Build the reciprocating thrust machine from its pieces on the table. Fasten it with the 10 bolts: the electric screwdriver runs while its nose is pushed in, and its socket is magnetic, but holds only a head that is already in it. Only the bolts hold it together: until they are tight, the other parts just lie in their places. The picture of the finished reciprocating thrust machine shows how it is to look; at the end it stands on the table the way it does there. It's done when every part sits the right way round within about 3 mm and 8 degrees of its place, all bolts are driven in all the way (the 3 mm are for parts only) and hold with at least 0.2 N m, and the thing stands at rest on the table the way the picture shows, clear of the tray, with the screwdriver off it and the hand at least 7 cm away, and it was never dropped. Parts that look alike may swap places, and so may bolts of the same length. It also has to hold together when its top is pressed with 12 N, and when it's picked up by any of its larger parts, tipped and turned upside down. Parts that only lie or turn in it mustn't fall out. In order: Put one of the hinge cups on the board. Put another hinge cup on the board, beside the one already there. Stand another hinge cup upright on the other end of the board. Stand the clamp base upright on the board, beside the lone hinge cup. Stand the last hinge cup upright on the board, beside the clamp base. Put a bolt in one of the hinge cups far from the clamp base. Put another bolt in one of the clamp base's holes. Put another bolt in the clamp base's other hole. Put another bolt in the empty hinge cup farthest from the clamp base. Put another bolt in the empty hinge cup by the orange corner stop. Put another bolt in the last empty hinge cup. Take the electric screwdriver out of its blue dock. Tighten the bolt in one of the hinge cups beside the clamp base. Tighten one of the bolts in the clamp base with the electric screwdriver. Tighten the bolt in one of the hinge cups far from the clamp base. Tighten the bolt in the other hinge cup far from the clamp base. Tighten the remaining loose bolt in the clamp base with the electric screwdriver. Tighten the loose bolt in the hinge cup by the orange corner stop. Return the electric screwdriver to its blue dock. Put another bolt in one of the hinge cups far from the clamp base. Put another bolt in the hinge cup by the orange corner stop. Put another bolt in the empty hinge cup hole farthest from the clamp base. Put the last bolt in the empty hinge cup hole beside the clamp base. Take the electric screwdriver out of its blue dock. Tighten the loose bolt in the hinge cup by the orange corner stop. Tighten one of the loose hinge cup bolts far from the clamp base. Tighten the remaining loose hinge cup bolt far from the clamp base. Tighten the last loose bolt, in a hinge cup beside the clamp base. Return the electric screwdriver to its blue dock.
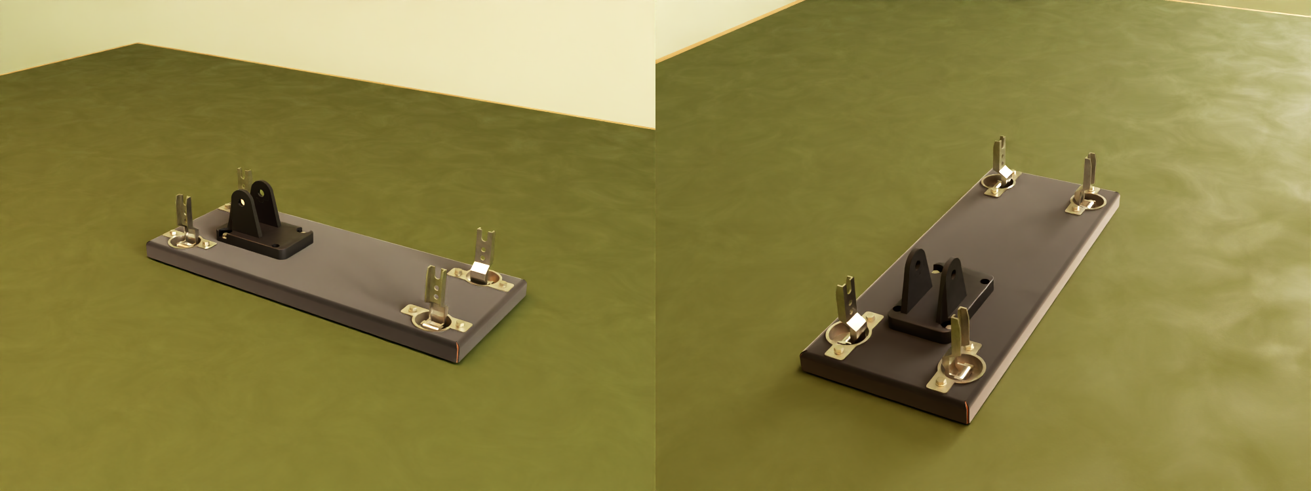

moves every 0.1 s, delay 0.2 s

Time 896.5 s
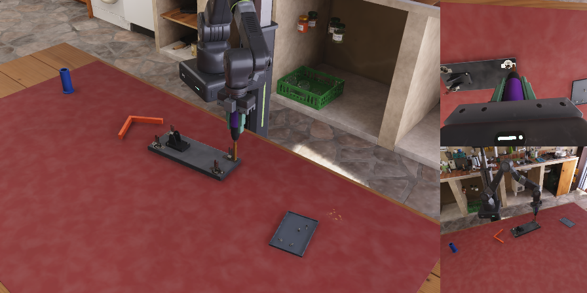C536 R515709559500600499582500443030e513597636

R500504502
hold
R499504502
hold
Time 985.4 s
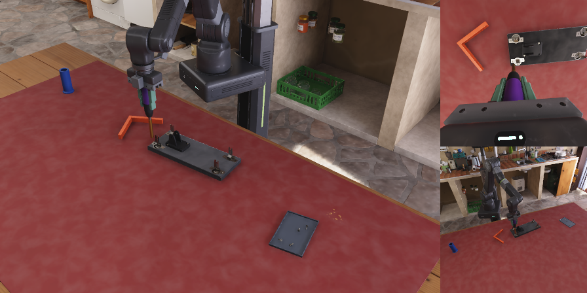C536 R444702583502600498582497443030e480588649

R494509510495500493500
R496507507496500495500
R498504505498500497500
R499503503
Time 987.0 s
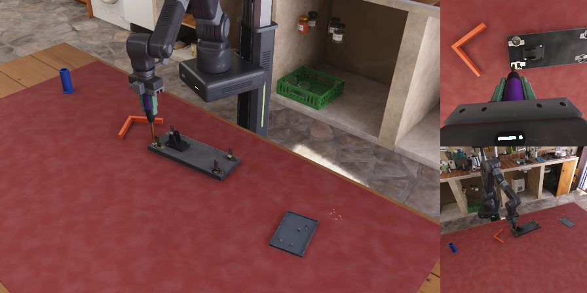C536 R445708584501600498582498443030e480589647

hold
R500502501
hold
R500502501
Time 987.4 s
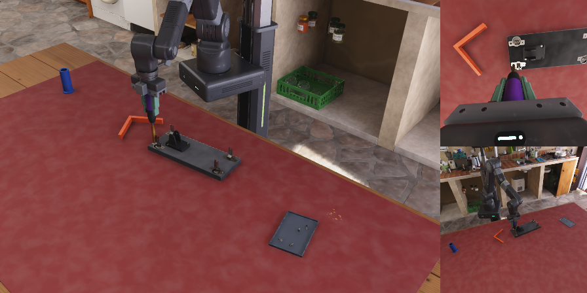C536 R446708584500600499582500443030e480590647

R500503502
hold
R500503502
hold
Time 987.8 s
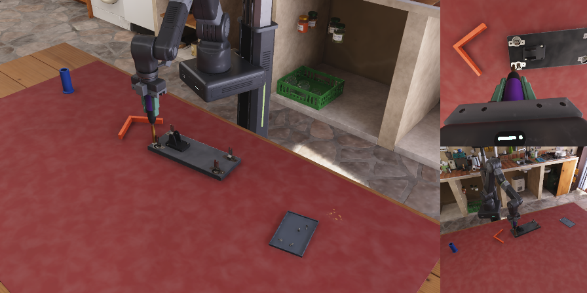C536 R446708584500600499582500443030e480590646

R500503502
R500504502
hold
R500504502
R500504502
R500505501
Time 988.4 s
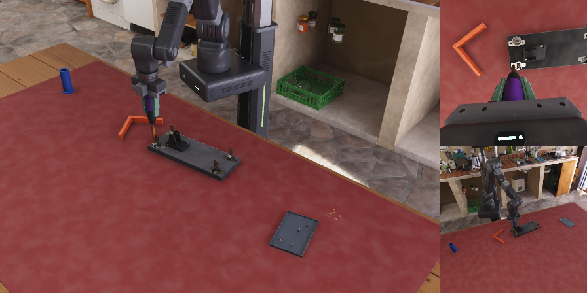C536 R446709584500600499582500443030e480590646

hold
R500506502
R500506502
hold
R500507501
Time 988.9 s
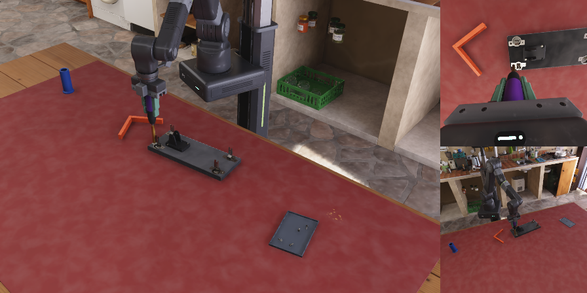C536 R446709584500600499582500443030e480590646

hold
hold
R500508502
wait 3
R500509501
hold
hold
R500510502
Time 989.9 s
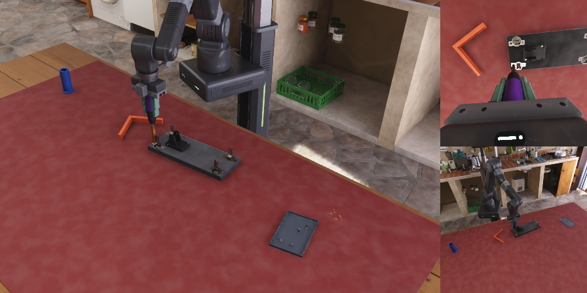C536 R446709584500600499582500443030e480590646

hold
hold
hold
hold
hold
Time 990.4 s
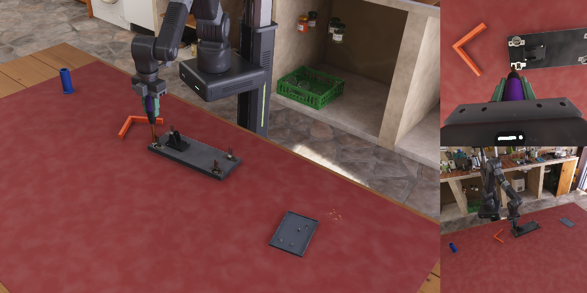C536 R446709584500600499582500443030e480590646

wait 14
R499509501
R499506500
R499503500
R499500501
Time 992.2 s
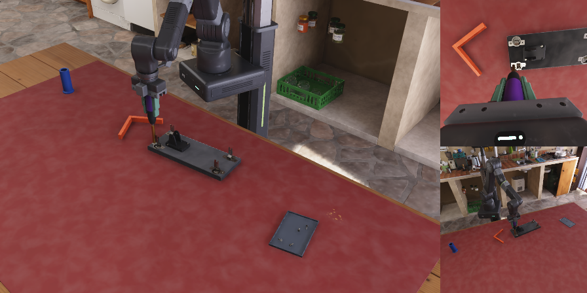C536 R446709584500600499582500443030e480590646

R500499501
R501500500
R501500500
R500501501
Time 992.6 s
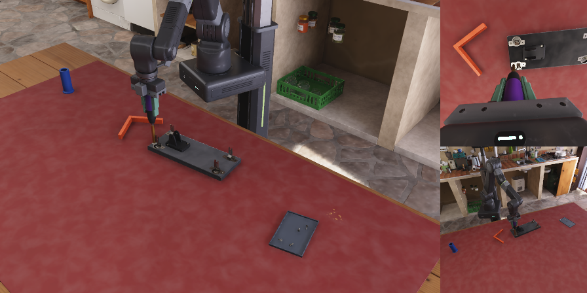C536 R445708584500600500582500443030e480590646

R500501502
R499501503
R498501502
R498501501
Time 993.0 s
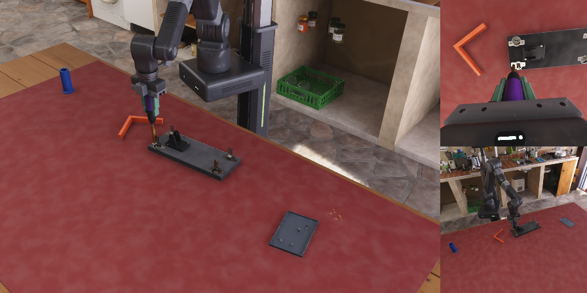C536 R446708584500600500582500443030e480590646

R499501500
R500501499
hold
R501501500
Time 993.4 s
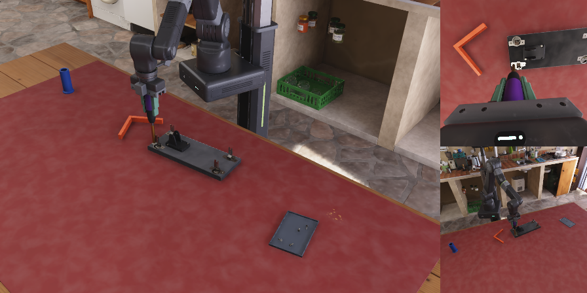C536 R445708584500600500582499443030e480590646

R501501501
R500501502
R499502502
hold
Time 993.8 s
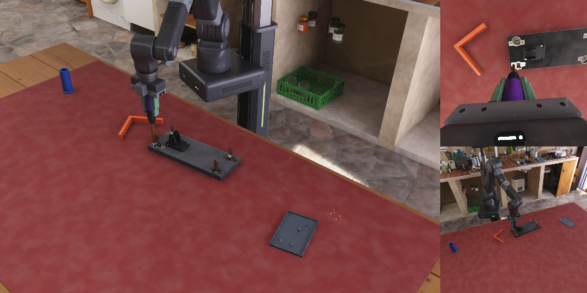C536 R446708584500600500582500443030e480590646

R500503501
R500503501
R500503501
hold
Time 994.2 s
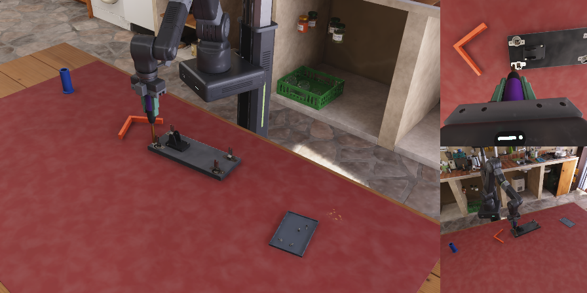C536 R445708584500600500582500443030e480590646

R500503501
R500504501
hold
R500504501
hold
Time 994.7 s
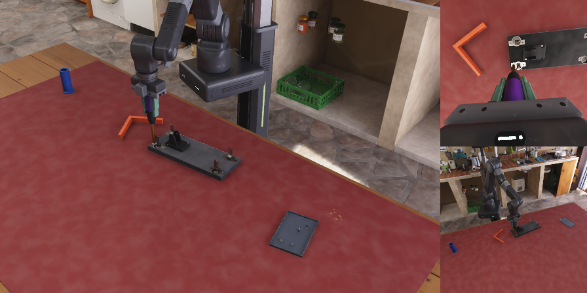C536 R445709584500600500582500443030e480590646

R500504501
R500505501
hold
R500506501
hold
R500507501
hold
R500508501
hold
hold
R500509501
hold
R500510501
hold
hold
hold
hold
R500511501
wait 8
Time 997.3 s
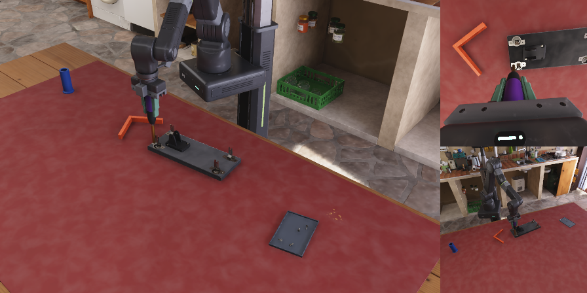C536 R445709584500600500582500443030e480591646

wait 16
R500510501
R500508501
R499504501
R499500501
R499494500
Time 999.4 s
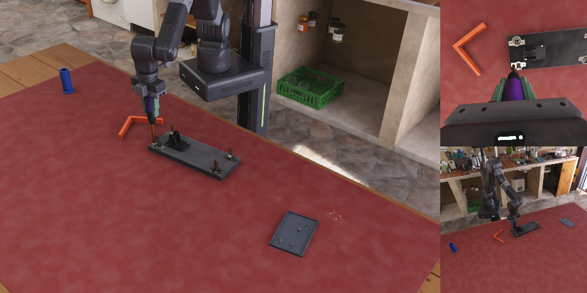C536 R445709584500600500582500443030e480590646

R499489499
R498485498
R497483497
R497486497
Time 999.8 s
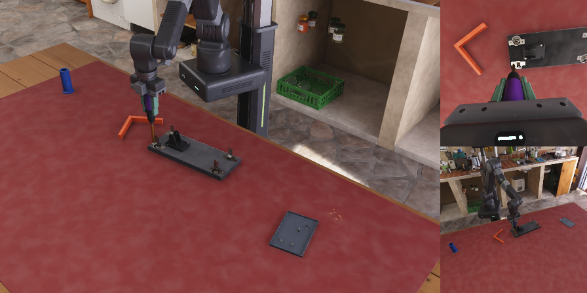C536 R445706583500600500582500443030e480590647

R498491498
R499495500
hold
hold
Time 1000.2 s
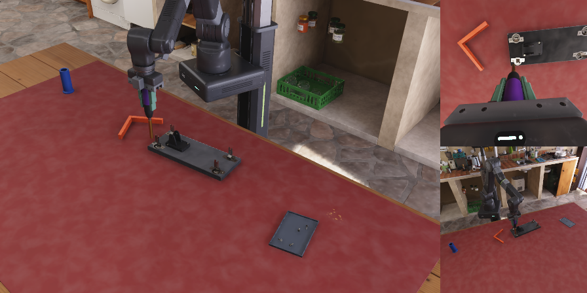C536 R444701582500600499582500443030e480589648

hold
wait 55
R503500502500500502500
R506503503500500504500
R509505505499500505500
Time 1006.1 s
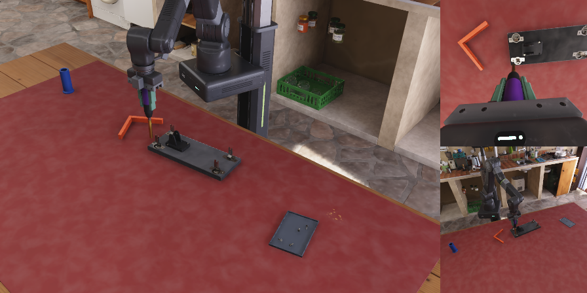C536 R444701581500600499582500443030e481589648

R511507506499500506500
R512508506499500507500
R511508506499500507500
R509505505499500506500
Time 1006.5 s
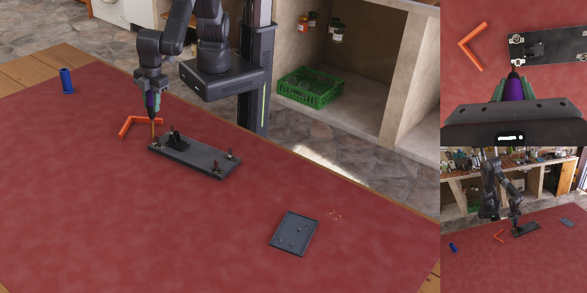C536 R447704583493600499582505443030e484588649

R507503504500500504500
R505503503500500502500
R501503502
R500501501
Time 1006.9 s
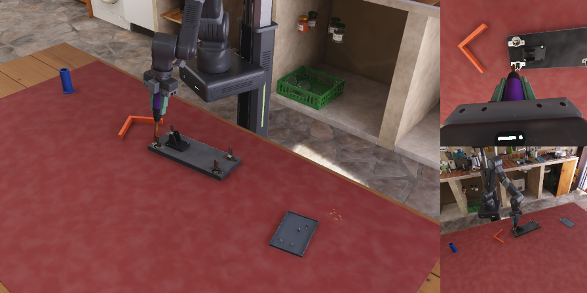C536 R451707584484599498581512443030e487587649

R500501501
R499501501
R497501501
R495501501500500499500
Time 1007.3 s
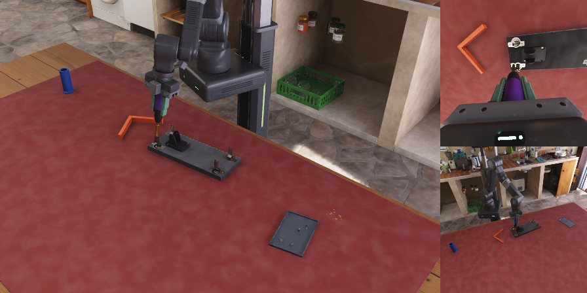C536 R452708585483599498581513443030e488588648

R494501501500500498500
R493500500500500494500
R491499500501500491500
R490499500501500490500
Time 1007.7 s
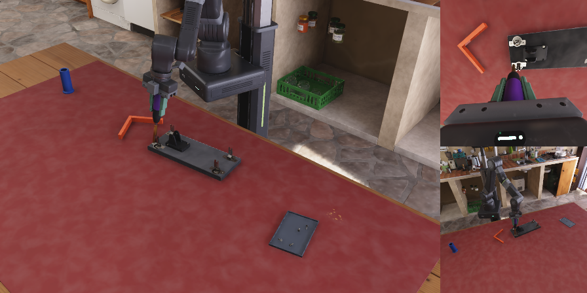C536 R450708585484599498581512443030e487588648

R492500501501500490500
R496500501501500493500
hold
R501500501
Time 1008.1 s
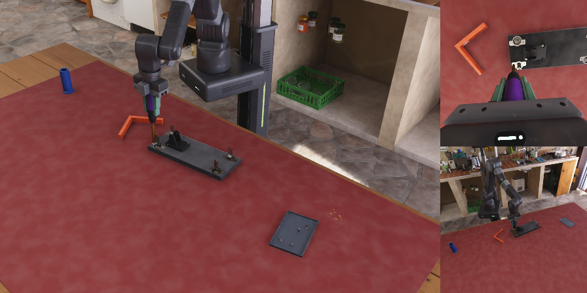C536 R446708584498600499582501443030e481589647

R501501501
hold
R501502501
R501502501
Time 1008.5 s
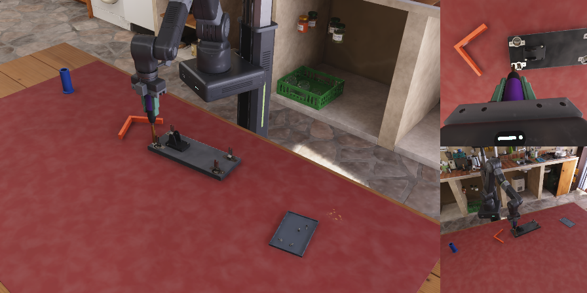C536 R446708584500600500582500443030e480590646

R501502501
R500503501
hold
hold
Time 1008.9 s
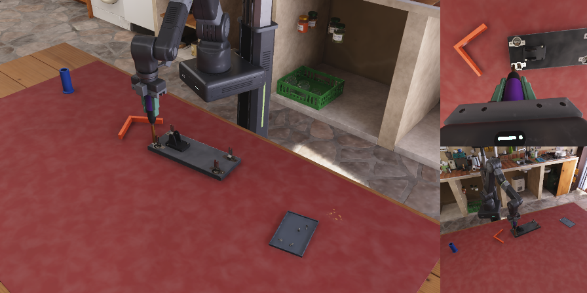C536 R446708584500600500582500443030e480590646

R501503500
hold
R501503501
R500503501
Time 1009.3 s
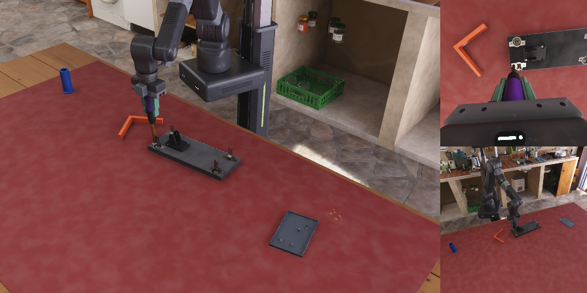C536 R446709584500600500582500443030e480590646

R501504500
R501504501
hold
R501504501
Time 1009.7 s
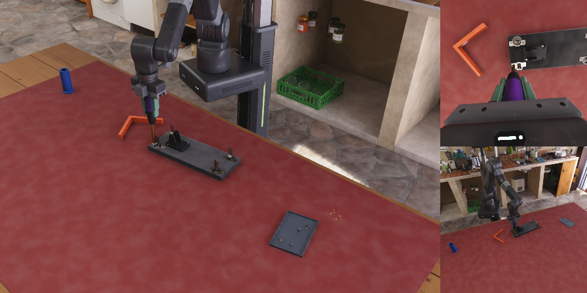C536 R445709584499600500582500443030e480590646

R501505501
hold
hold
R501505501
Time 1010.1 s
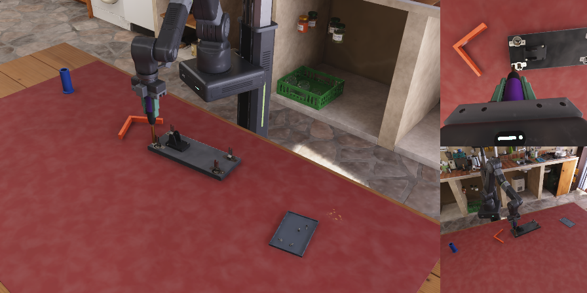C536 R445709584499600500582500443030e480590646

hold
R501505501
R501506501
hold
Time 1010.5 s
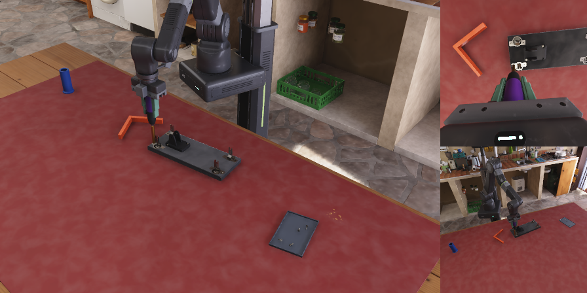C536 R445710584499600500582500443030e480591645

hold
hold
R501506501
hold
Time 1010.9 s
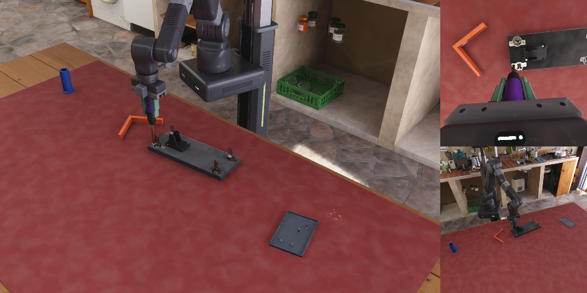C536 R445710584499600500582500443030e480591645

R501506501
hold
hold
R501506501
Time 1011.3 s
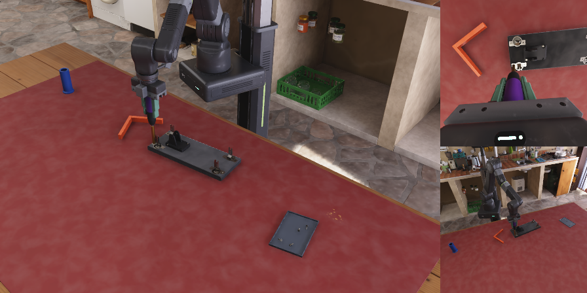C536 R445710584499600500582500443030e480591645

hold
hold
hold
hold
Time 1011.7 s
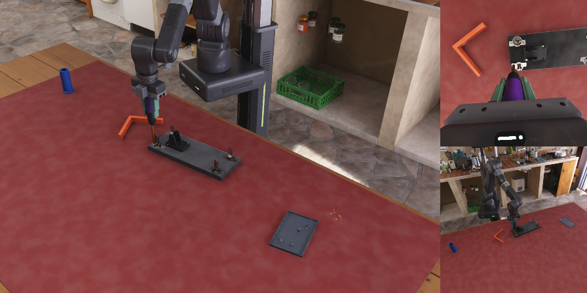C536 R445710584499600500582500443030e480591645

hold
hold
hold
hold
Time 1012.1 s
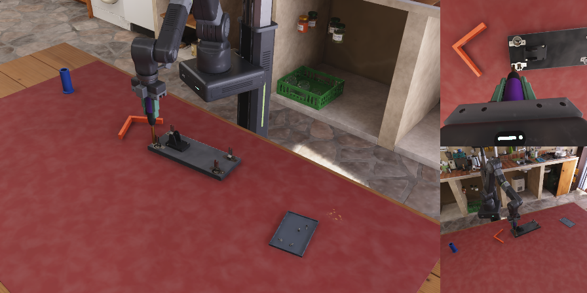C536 R445710584499600500582500443030e480591645

hold
hold
hold
hold
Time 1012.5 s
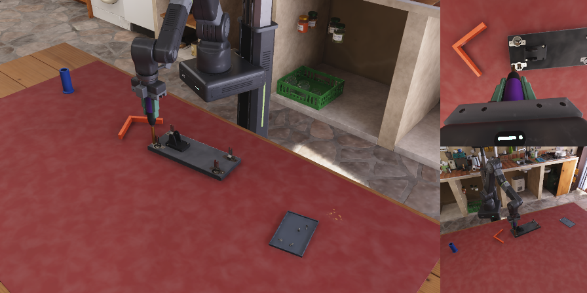C536 R445710584500600500582500443030e480591645

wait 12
R500503502499500498500
R498499502498500497500
R495498504496500494500
R492499506494500491500
R490501507493500489500
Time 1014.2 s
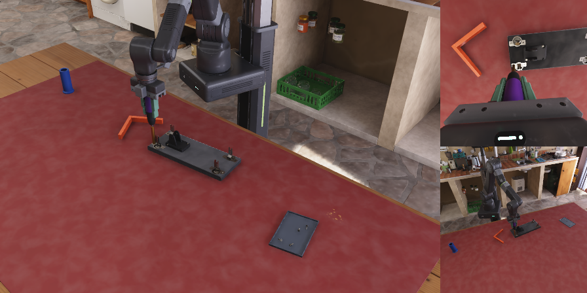C536 R444709584502600498582497443030e478590647

R489503508492501488500
R489504509492501488500
R489504509492500489500
R490504507493500491500
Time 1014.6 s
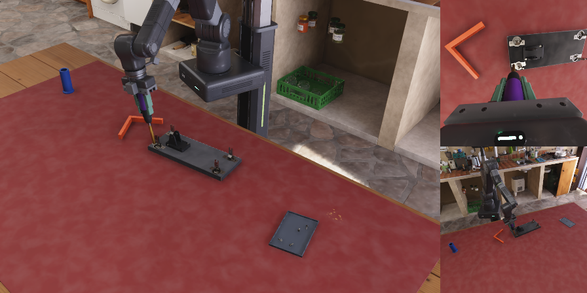C536 R440710587517598489580480444030e472590649

R493503505495500494500
R497501503497500497500
R500499501499501500500
R502497499501501502500
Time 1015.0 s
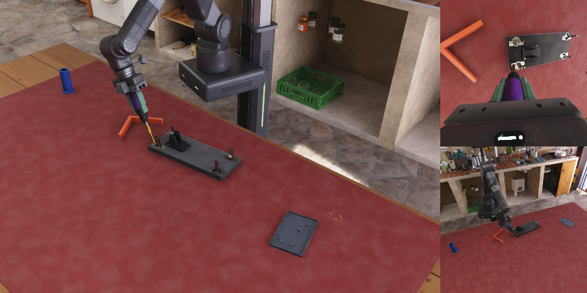C536 R436711590532593479576462447030e464592651

R503496498502500504500
R503495499501500503500
R502495500500500502500
R501495501
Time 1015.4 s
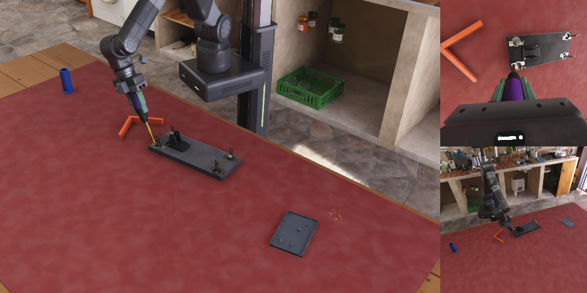C536 R437711590530594481577465446030e465591651

R501494501
R501494501
hold
hold
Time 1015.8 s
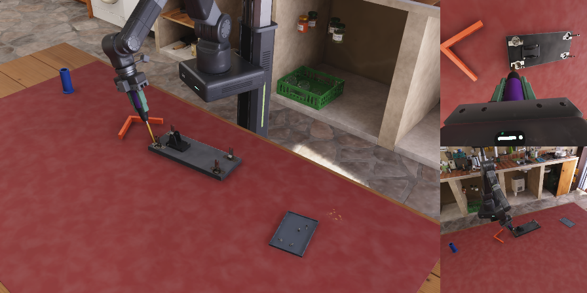C536 R437709589528594481577466446030e467590652

hold
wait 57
R499495502
R498490503
R495482506500500501500
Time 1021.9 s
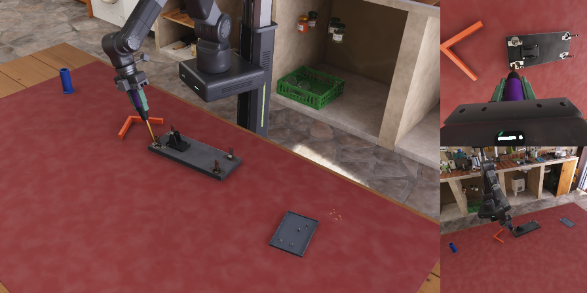C536 R437709589528594481577466446030e467590652

R491476508
R485475515501500501500
R479478522501500501500
R472483529501500502500
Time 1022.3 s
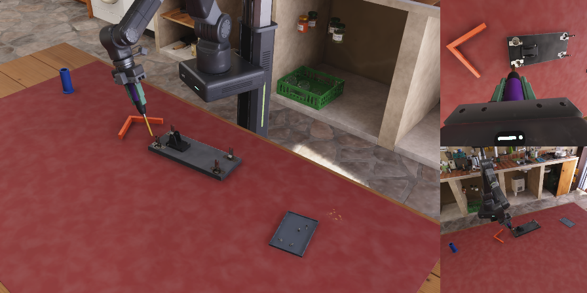C536 R435702591527594481577467446030e468587656

R467488534502500503500
R466491537502500503500
R466492538502500503500
R466492538502500503500
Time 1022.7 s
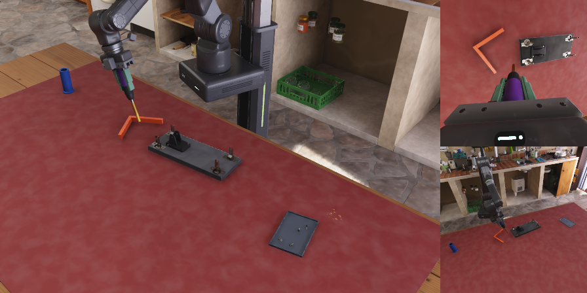C536 R423695603524595483578470446030e466584663

R466492537503500504500
R466491536503500504500
R466490536502500503500
R466491537502500503500
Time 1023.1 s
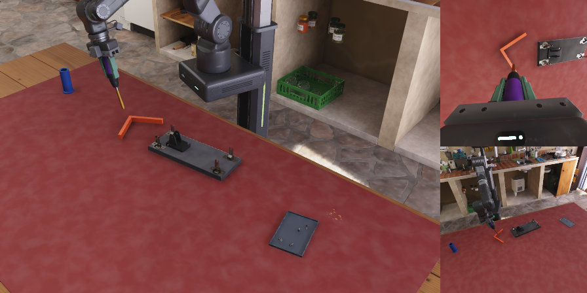C536 R408692619520597486580476445030e461583670

R466491537502500504500
R466491537503500504500
R465491537503500503500
R465492537502500503500
